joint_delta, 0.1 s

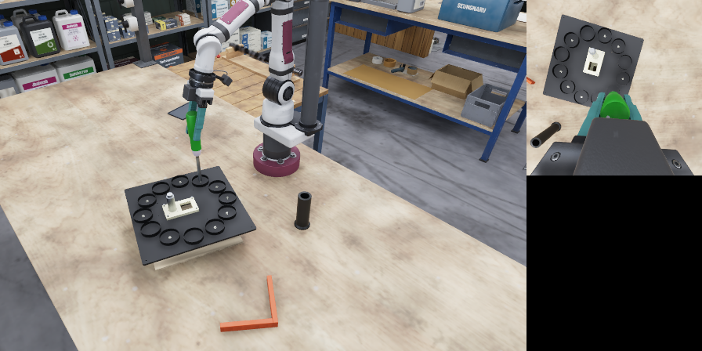R joints -2 -6 122 -18 56 -4, 330 -1 262, 28 -3 -96, -13 -99 0, 34. Camera 798 796 810, -54 -58 -61, -74 67 1

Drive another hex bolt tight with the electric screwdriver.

R501502508505487504490
